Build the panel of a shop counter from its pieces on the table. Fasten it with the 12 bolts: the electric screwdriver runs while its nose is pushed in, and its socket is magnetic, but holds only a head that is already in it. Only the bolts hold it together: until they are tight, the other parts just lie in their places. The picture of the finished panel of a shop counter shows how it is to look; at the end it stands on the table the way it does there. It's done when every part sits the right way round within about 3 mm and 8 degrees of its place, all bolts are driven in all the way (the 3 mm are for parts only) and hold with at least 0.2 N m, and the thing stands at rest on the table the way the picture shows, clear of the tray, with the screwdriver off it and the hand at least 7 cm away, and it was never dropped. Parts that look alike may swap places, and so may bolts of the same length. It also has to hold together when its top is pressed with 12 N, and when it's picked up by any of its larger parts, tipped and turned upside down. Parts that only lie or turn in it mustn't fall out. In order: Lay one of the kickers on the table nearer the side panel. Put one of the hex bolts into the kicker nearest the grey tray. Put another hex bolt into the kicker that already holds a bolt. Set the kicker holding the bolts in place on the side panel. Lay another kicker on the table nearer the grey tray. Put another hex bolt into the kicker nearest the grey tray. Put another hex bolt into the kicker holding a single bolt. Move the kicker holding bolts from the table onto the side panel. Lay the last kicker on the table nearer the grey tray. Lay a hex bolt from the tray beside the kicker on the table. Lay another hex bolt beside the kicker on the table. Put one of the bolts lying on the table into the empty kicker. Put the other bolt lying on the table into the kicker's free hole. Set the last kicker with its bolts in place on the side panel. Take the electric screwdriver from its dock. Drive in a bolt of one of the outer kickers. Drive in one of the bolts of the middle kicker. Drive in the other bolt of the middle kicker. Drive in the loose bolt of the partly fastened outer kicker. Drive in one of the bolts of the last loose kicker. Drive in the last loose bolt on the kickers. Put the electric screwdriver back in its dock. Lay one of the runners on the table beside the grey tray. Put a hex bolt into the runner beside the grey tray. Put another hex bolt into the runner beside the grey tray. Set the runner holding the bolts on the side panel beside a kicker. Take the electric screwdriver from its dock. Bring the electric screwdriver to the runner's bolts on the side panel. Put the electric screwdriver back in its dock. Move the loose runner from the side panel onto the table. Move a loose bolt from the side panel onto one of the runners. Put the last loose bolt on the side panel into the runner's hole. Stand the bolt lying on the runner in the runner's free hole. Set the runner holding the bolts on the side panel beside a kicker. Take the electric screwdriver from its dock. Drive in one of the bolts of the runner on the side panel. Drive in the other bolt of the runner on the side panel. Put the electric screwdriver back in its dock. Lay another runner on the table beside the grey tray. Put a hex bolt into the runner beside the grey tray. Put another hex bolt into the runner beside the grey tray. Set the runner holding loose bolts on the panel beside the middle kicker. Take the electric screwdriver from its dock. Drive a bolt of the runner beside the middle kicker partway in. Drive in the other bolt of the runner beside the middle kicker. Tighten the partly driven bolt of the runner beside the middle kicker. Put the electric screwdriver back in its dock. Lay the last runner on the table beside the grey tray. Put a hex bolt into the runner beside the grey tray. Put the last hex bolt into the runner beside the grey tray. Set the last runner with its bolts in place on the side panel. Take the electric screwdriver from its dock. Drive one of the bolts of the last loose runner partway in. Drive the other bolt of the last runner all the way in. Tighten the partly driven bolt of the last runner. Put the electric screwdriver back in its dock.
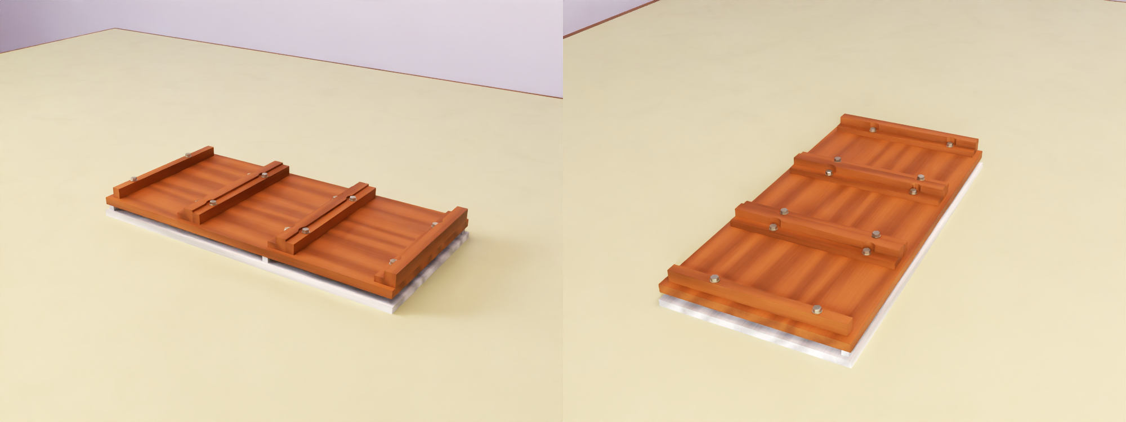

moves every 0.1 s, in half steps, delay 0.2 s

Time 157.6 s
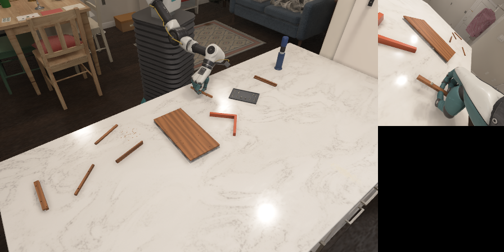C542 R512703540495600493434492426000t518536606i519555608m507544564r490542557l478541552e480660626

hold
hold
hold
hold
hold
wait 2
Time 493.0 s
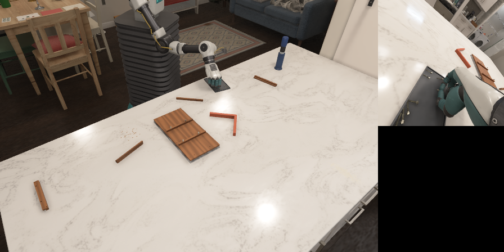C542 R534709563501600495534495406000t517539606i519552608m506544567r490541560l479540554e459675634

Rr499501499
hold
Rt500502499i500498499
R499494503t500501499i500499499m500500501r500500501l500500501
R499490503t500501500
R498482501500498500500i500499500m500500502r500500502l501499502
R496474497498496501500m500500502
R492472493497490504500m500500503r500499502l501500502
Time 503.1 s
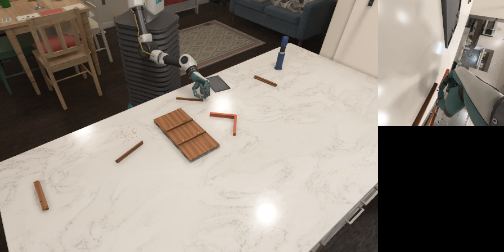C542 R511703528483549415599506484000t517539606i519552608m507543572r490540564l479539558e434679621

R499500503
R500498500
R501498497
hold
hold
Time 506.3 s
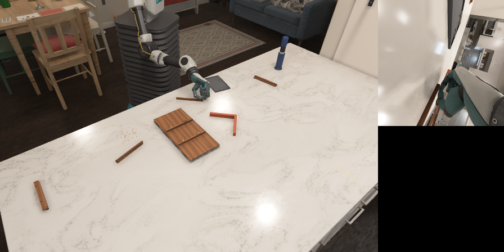C542 R511705528483549415599506484000t517539606i519552608m507543572r490540564l479539558e434679621

Rt500495500i499505500
Rt500497500
hold
Ri500501500
hold
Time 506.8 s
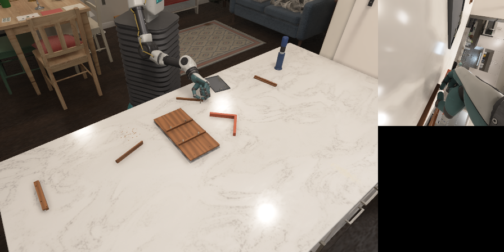C542 R511705528483549415599506484000t517535606i518557608m507544572r490540564l479539558e434679621

R500494504
R501490506
R501484511i500502500
R501476513m500500501r500500501l500500501
R504470514502500499500m500500502r500500502
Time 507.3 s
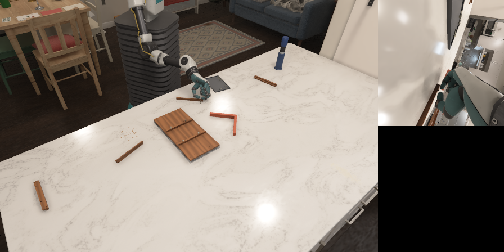C542 R511704528483549415599506484001t517535606i519557608m507544572r490540564l479539558e434680622

R506468513505502497500l500500501
R511470515515502495500
R517478518522502494500r500500501
R525486519530504493500
R531496523533504491500
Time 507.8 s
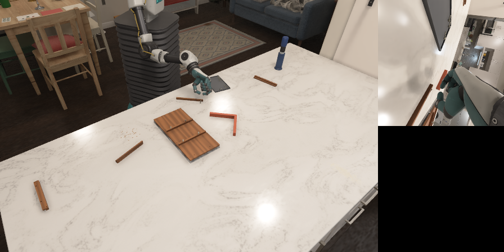C542 R513698532484555418599505484002t517535606i519559608m507544574r490540565l478539559e436679621

R532498522537504489500
R532500522537504489500
R532496521537504489500
R532496522538504491500
R532494521538504491500
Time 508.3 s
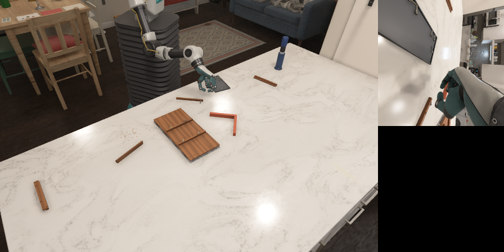C542 R521699537486578438598503482002t517535606i519559608m507544574r490540566l478539559e444675618

R532496521537504489500
R533498520537504489500
R533500520537504489500
R531498519537504489500
R527498520537504489500
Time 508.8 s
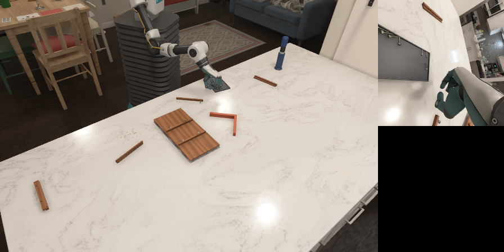C542 R529701543491594467598502479002t517535606i519559608m507544574r490540566l478539559e452668614

R523498520533504491500
R520498519530504493500
R516498515522504494500
R511498510515502495500
R505498506
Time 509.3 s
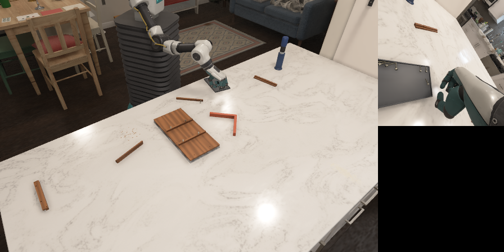C542 R536702549498600495597501476002t517535606i519559608m507544574r490540566l478539559e457662610

hold
hold
hold
hold
hold
hold
hold
hold
hold
hold
hold
hold
R499496503
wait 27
R500496504500502500500
R502496508499508498500
R507498515498516496500
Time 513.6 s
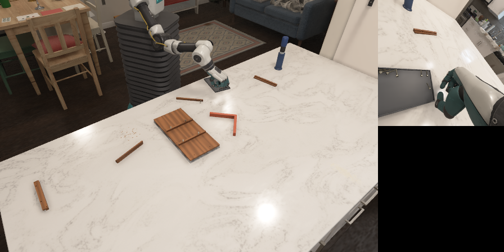C542 R537702549499600499597501475002t517535606i519559608m507544574r490540566l478539559e457661610

R510500522498526496500
R514502526496532497500
R515502528496536495500
R515506528496538495500
R514506526496540495500
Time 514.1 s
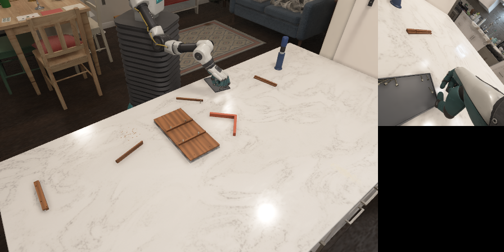C542 R540703553501600498591498458002t517535606i519559608m507544574r490540566l478539559e457667617

R515506528496538495500
R517506527496538495500
R518506529496538495500
R517504527496538495500
R514504526496534495500
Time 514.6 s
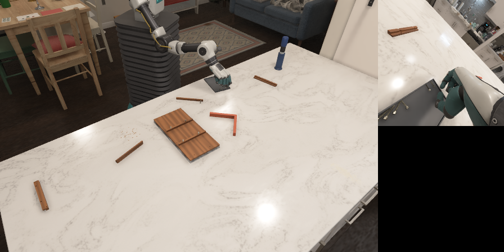C542 R544705559504600494572493431002t517535606i519559608m507544574r490540566l478539559e461671628

R510506522496528495500
R508508516496518497500
R502510510497510499500
R502508504
R499506503
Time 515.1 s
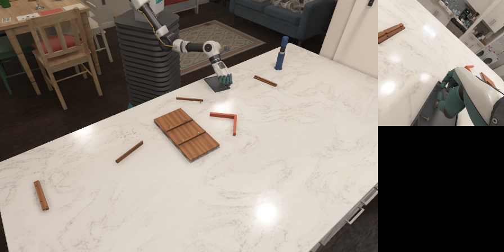C542 R547707564506599490553488416002t517535606i519559608m507544574r490540566l478539559e465672634

hold
R499498503
hold
Rt500504500i500495500
hold
Ri500495500
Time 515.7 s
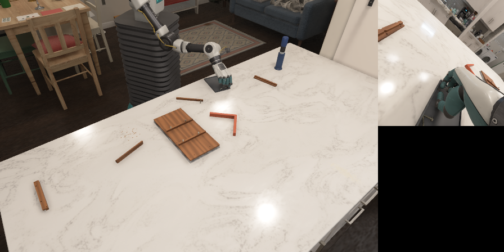C542 R547709564506599489553488416000t517536606i519558608m507544574r490540566l478539559e465672635

Ri500495500
hold
Rt500503500
Rt500500499i500499499
Rt501502499i501497498m500500498r500500498l501500499
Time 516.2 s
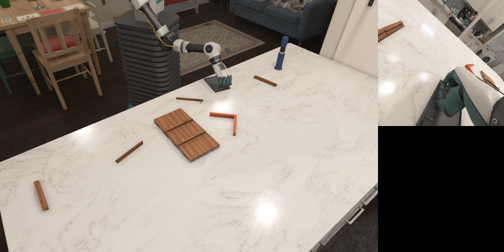C542 R547709564506599489553488416000t517539606i519552609m507544574r490540566l478539559e465672635

Rm500500497r500500497l501500497
Rt501503499m500500497
Rm500500497r500500497
Ri500497498m500500497r500500497l500500498
Rm500500497
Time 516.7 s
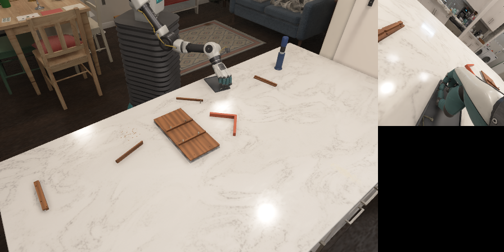C542 R547709564506599489553488416000t518539606i520552608m507544570r490540563l479539556e465672635

Rm500500497r500501498l500501498
Rr500501498
hold
Rr500501499
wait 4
Rt500502499i500497499
R499494503t500501499i500498499m500500501r500500501l500500501
R498488501m500500502
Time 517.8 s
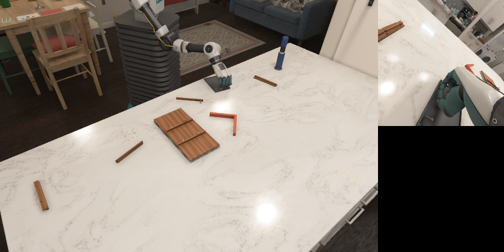C542 R547709564506599489553488416000t518539606i519552608m507544566r490542559l479541554e465672635

R497480499500498500500i500499499m500500503r500499502l500499502
R493472494499496503500t500501500r500499502
R486468489496490506500m499500502l500499502
R475472479493484510500m499500502r500500502
R461478468491476513500
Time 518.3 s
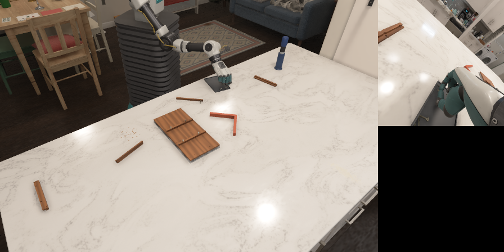C542 R546705563504599489555488417000t517539606i519552608m507544569r490541562l478539556e464671633

R452484458489472514500m500500502
R448488456489470514500l501500501
R446490455488468517500i500499500
R444488455488468517500r500500501
R444488455488468517500
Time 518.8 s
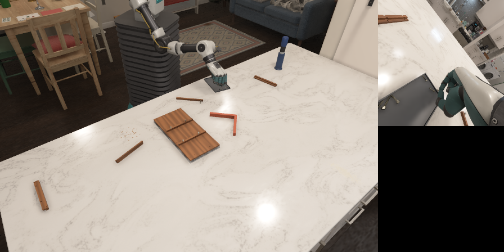C542 R534702552496598480574489434000t517539606i519552608m506543571r490541563l479539557e456673625

R442490456488468517500
R442490456488468517500
R442492456486468518500
R444490455486468518500
R445492457488468517500
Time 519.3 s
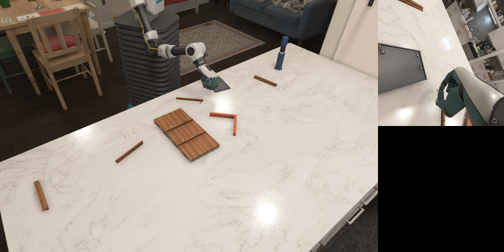C542 R520700540489594467590496458000t517539606i519552608m506543571r490541564l479539558e444672614

R446490459490470516500
R448492465492474515500
R459492473492480511500
R472494482494486507500
R484494490495492504500
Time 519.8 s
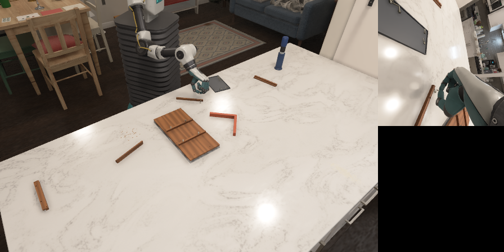C542 R507699529486588455598505481000t517539606i519552608m506543571r490541564l479539558e433669606

R494494496
hold
R499496503500500500500
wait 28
R497496504498500501500
R494498505494500501500
R490500507489498501500
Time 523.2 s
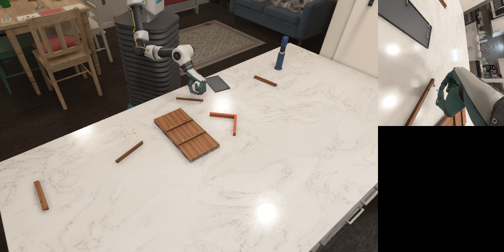C542 R506698528486588454598507484000t517539606i519552608m506543571r490541564l479539558e431668604

R482502508482498504500
R474502510472498506500
R467506513465498505500
R463510515460498505500
R463512515460498505500
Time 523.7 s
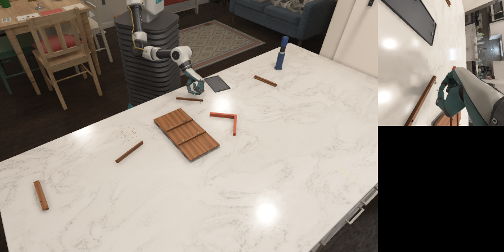C542 R502699529485579441598507484000t517539606i519552608m506543571r490541564l479539558e423673609

R465512514461496507500
R468508513464496508500
R473506513469498505500
R481504511479498503500
R488500508487498501500
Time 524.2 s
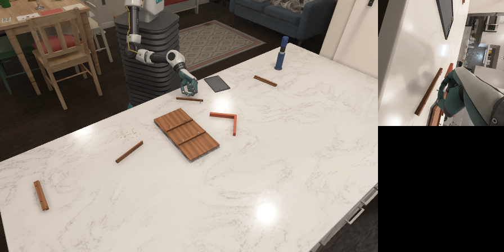C542 R493701531483556419599507484000t517539606i519552608m506543571r490541564l479539558e412678617

hold
hold
hold
hold
hold
hold
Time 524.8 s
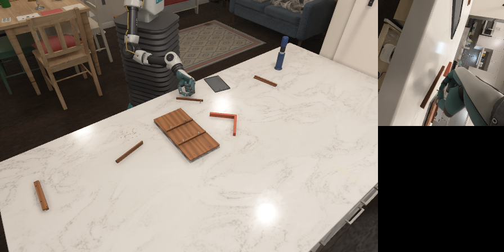C542 R492702532484550415599506485000t517539606i519552608m506543571r490541564l479539558e410679618

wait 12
R499498503
R498502501
R496510500500502500500
R496510500
R498506501
R501502502
hold
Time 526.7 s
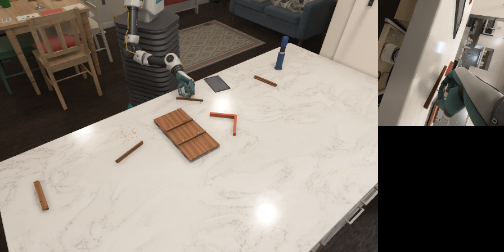C542 R491704531483550415598506484000t517539606i519552608m506543571r490541564l479539558e410679619

R502498499
R501498497
R501498497
R499496498
R499496503
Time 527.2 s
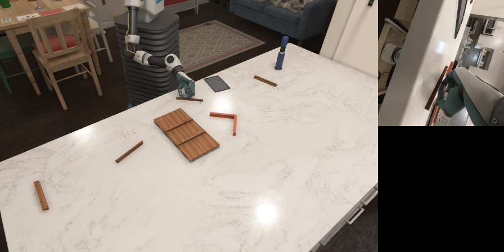C542 R491705531483550415598506484000t517539606i519552609m506543571r490541564l479539558e411679619

R498496505
R498498505
R499498503i500498499
hold
hold
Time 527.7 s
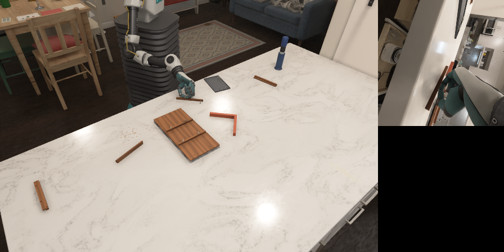C542 R491705531483550415598506484000t517539606i519552608m506543571r490541564l479539558e410679619

R499498503
hold
hold
hold
hold
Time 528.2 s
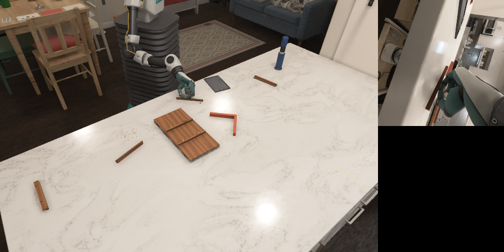C542 R491705531483550415598506484000t517539606i519552608m506543571r490541564l479539558e410679619

hold
hold
hold
hold
hold
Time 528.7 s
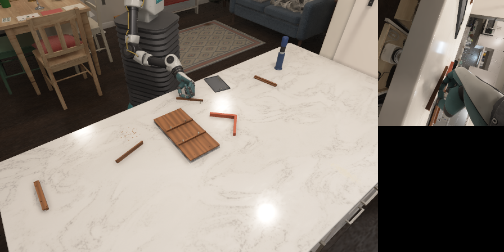C542 R491705531483550415598506484000t517539606i519552608m506543571r490541564l479539558e411679619

hold
hold
hold
hold
hold
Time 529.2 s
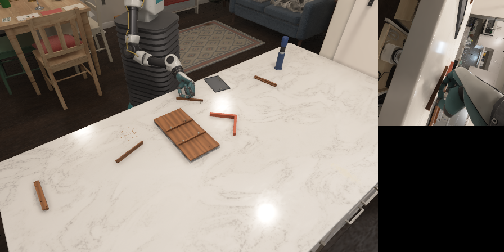C542 R491705531483550415598506484000t517539606i519552608m506543571r490541564l479539558e411679619

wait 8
R499494503
R501490502
R504482505501502497500
R510474507504506494500
R517470512508512489500
R524470518513518485500
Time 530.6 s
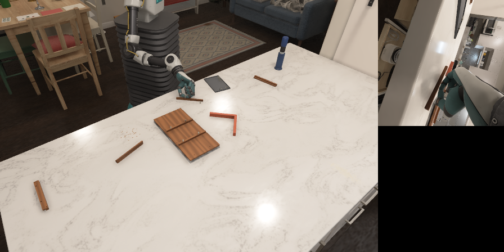C542 R492703531483551416598505483000t517539606i519552608m506543571r490541564l479539558e411679619

R532474521518522483500
R537476523519524480500
R539480522521524479500
R536486521521524479500
R535490519521524479500
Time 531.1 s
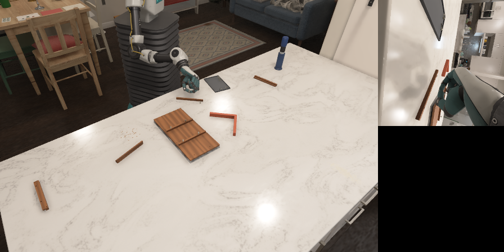C542 R498698536478564427594495467000t517539606i519552608m506543571r490541564l479539558e423681621

R535494519519524480500i500499499
R537494518519524480500
R538498520521524479500
R538496520521524479500
R537498518521524479500
